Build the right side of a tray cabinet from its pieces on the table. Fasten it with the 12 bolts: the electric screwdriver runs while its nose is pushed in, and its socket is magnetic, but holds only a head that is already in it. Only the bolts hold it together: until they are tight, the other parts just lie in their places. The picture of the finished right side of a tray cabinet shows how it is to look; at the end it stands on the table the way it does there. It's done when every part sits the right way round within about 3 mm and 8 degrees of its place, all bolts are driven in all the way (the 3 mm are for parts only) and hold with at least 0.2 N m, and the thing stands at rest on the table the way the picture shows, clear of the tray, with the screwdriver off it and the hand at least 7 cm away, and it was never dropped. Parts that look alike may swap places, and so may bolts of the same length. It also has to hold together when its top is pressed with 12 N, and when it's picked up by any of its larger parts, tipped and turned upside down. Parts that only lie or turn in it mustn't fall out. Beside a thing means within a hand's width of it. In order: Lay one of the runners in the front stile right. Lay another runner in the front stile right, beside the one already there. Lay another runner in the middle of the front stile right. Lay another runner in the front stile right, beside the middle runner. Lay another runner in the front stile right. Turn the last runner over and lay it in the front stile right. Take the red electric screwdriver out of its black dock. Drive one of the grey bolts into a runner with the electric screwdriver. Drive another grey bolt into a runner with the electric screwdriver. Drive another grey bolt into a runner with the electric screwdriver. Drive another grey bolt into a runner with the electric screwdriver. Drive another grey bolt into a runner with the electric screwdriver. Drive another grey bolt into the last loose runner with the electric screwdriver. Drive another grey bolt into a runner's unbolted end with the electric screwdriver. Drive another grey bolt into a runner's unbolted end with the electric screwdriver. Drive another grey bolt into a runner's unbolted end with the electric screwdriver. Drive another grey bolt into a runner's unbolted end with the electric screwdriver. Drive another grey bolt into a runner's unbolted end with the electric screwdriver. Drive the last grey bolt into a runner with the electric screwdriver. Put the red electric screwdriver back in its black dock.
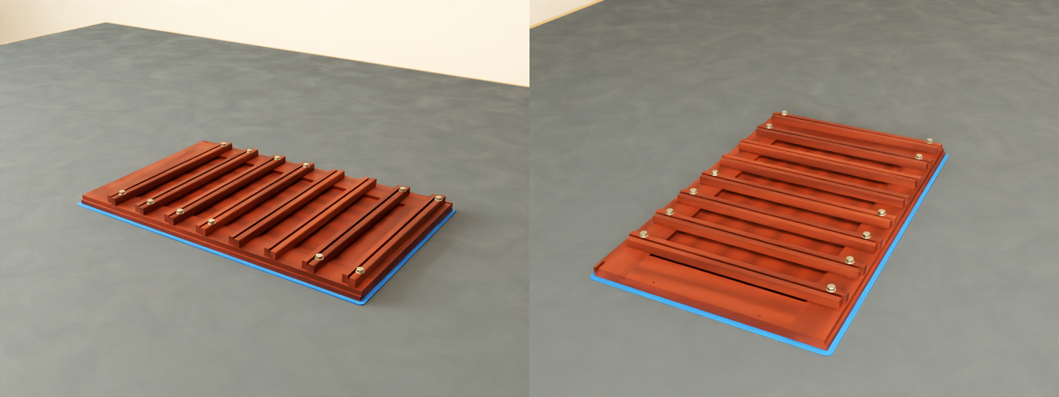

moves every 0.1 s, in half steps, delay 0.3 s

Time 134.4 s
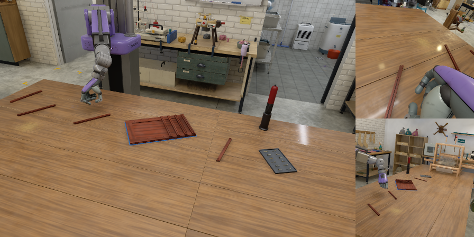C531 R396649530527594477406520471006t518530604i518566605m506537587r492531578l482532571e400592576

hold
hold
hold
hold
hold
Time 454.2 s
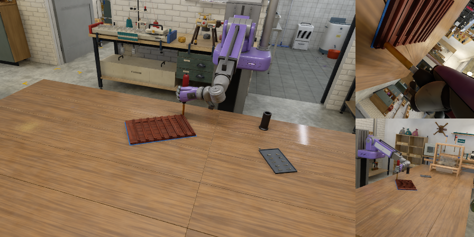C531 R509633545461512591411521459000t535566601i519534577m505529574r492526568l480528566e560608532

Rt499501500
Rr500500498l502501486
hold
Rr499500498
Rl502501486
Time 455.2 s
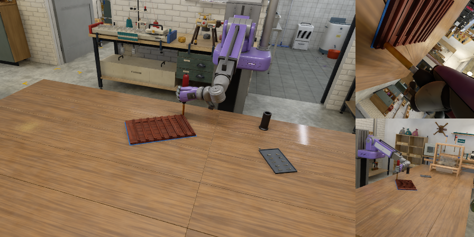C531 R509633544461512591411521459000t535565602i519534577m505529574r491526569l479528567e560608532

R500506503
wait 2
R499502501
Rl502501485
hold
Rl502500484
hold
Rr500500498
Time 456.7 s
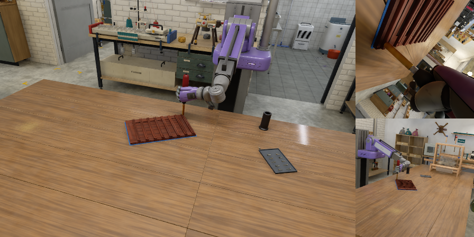C531 R509633545461512591411521459000t535565602i519534577m505529574r491526568l479527566e560608532

R483504505496498484500
R483506505497500483500
R484506507497500483500
R486506505496500482500t499502499
R484506507495500483500l503501485
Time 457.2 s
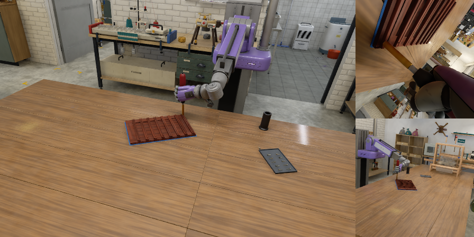C531 R506634545462517591414528458000t535565602i519534577m505529574r492526568l480528566e557605534

R484506507495500483500r501500498
R486508505496500484500
R486508505496500482500l502502484
R487508504496500482500r500500498
R487508504496500484500
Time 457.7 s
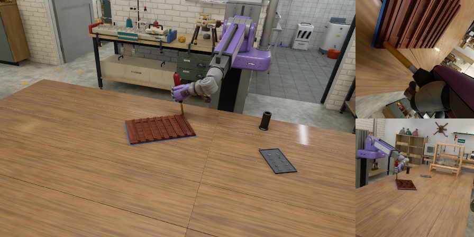C531 R502636546465527590420540457000t535566601i519534577m505529574r492526568l480528566e550600536

R489508503496500487500r499500498l502501485
R493502501497500491500t499501500
R496496501
R497488500
R494484500l503501485
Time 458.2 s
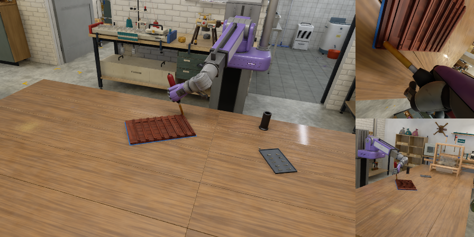C531 R499638547470535589426549455000t535566601i519534577m505529574r492526568l480528566e544597537

R496486499500500500500
R497492500r500501498
hold
hold
Rt499501499l502501485
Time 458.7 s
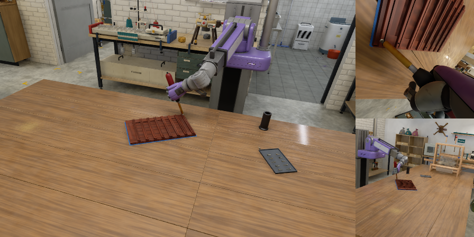C531 R499636547470534589426550456000t535565602i519534577m505529574r492526568l480528566e543595536

hold
hold
hold
hold
Rr499500498
Rl502501486
hold
hold
Rr500500498
hold
hold
Rt499502499
hold
hold
Rr500500498
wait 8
Rt499501500
hold
hold
Rt499501499
R500498500r500500498
R504496490499496501500
R510492476500494503500
R522484451500488506500
R534478426498484507500
R545476412500480508500
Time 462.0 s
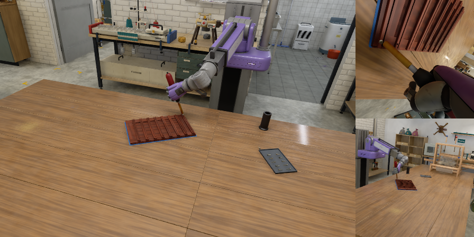C531 R499636545468534589426550454000t535565602i519534577m505529574r492526568l480528566e544595536

R550478410500480508500
R552478413500480508500
R552476413498480510500
R558478416498480510500
R564480419497480508500
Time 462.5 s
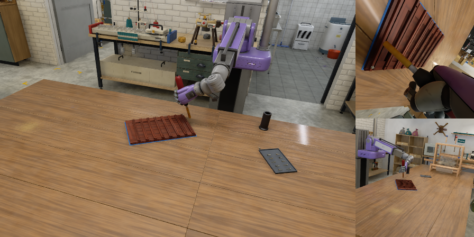C531 R509631523452530582431545443000t535565602i519534577m505529574r492526568l480528566e558594521

R572484422497480508500
R573486426497480508500
R575490428497480508500
R576494429497482508500
R580496431497482508500
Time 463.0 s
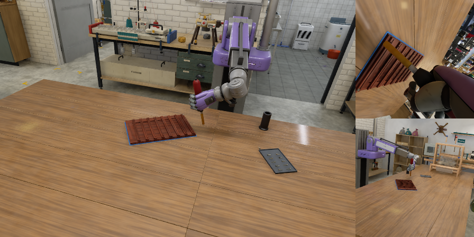C531 R523627504437526573437539433000t535565602i519534577m505529574r492526568l480528566e572593511

R583494434497480508500
R587494438497480508500
R589496442497482508500
R590498446497482508500
R591496451496482507500t499502500l503501487
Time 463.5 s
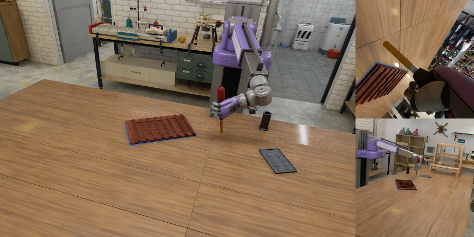C531 R543625485424521561447533422000t535565602i519534577m505529574r492526568l480528566e592596501

R594498454496482507500
R593502455496484507500
R593504458496484507500l502501487
R595506461496484507500
R595508466496484507500t499502498
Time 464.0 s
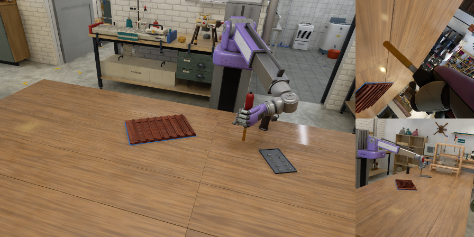C531 R566625471414516549457528414000t535565602i519534577m505529574r492526568l480528566e614599495

R587512472496484504500
R567518480497488503500
R541526488t499501499
R520526495497498500500
R507520499
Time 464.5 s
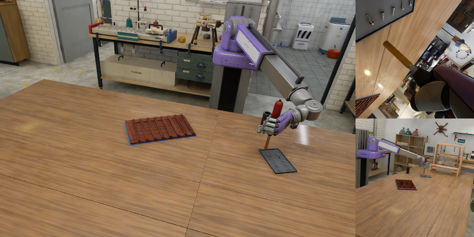C531 R590628461407511535468522408000t535566602i519534577m505529574r492526568l480528567e638606492

R500510503
hold
hold
hold
Rr499500498
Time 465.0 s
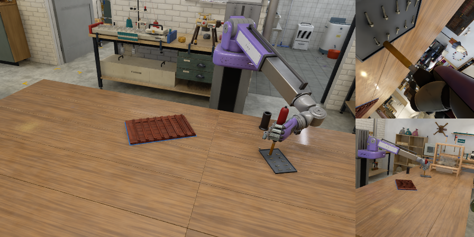C531 R593633460407511534468521408000t535565601i519534577m505529574r492526568l480528567e640611491

hold
hold
Rl502501487
hold
Rr500500498
hold
Rt499501500
hold
hold
hold
hold
hold
Rt499501499
hold
hold
hold
hold
hold
hold
Rr500500498
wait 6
R497498506
R493500513r500501498
R493502515
R494506511
R499508504
R500506503
R499500501500496500500t499502499r500500498
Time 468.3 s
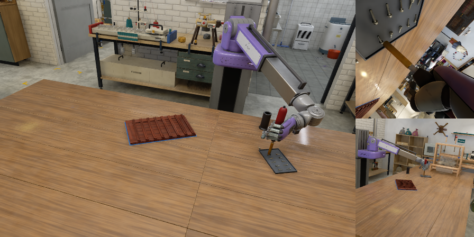C531 R592634462407511534468521408000t535565602i519534577m505529574r492526568l480528567e639611493

R499498499501490499500
R497498494501484499500
R497498491500480500500
R497498491500478500500
R497498491499478499500t499501500
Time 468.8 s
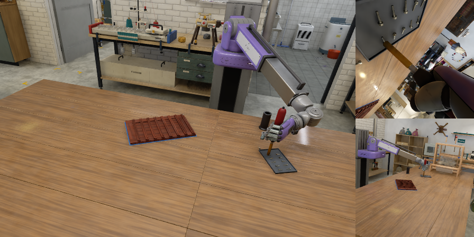C531 R592635461405511531472522406000t535566601i519534577m505529574r492526568l480528567e639612495

R497500491499478499500r500499497
R497500491500478500500
R500500492500476500500
R500500492500476500500r500500498
R502500490499476501500
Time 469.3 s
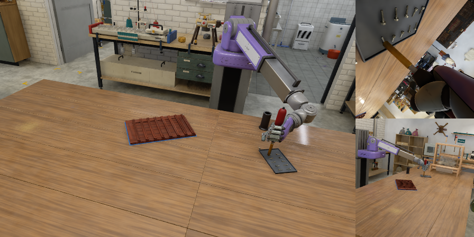C531 R591635458402512513490522403000t535565602i519534577m505529574r492526568l480528567e635612501

R502500490499478501500
R502500490500478500500
R502500490500478500500
R502500490499478499500l502501488
R503498492497478500500t499502499
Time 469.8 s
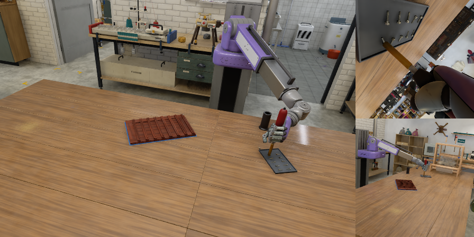C531 R592635455401511496507522403000t535565602i519534577m505529574r492526568l480528567e632612506

R506498500500482500500
R512498513
R519498523
R524498527
R524500527
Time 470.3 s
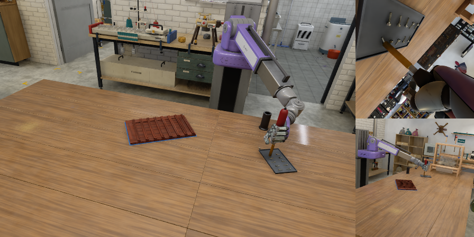C531 R593635452403512478524522405000t535565602i519534577m505529574r492526568l480528567e628611511

R524500527l502501487
R522500526
R518500524r499501498
R514500520
R510498516500504500500
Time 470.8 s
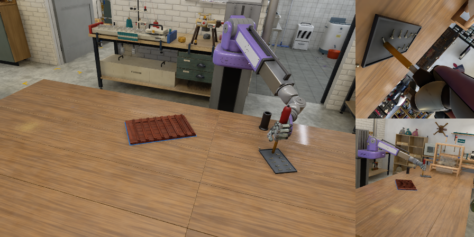C531 R600635458403512477525522406000t535565602i519534577m505529574r492526568l480528567e633611519

R505498514500508500500
R501498513499516501500i500499498
R500498511499520501500r500500497
R500498511500522500500
R501498513500522500500t498501499r501500497
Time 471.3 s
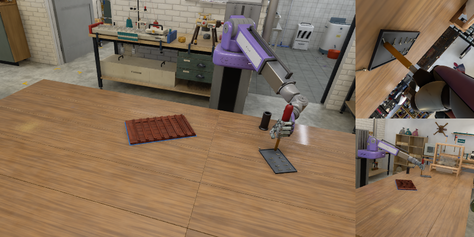C531 R602635463403512479523522405000t535565602i519534577m505529574r491526568l480528567e636611521

R501498513500522500500
R501498513500522500500
R500498514501520501500t499501499
R501498513501520501500l503502487
R503498511500518500500
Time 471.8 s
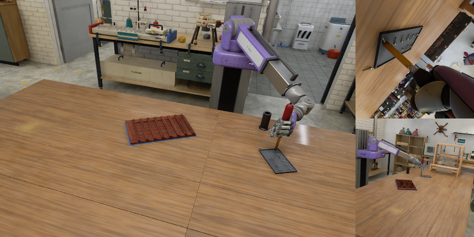C531 R603635466401512498505521402000t535565602i519534577m505529574r492526568l480528567e642611516

R504498507500514500500t499501500
Ri501498497r500499498
R501494501l502501487
R500488500t499501500
R503484497i501498496
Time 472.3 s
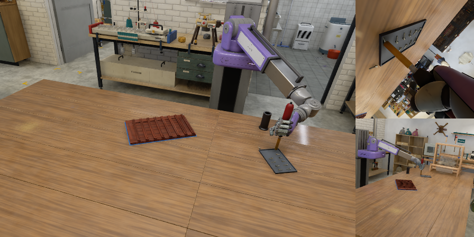C531 R603635469401512511491521403000t535565601i519534577m505529574r492526568l480528567e645611512

R510484496501502499500t499501500
R513488496i500499498r499500498
hold
Rt499501499
hold
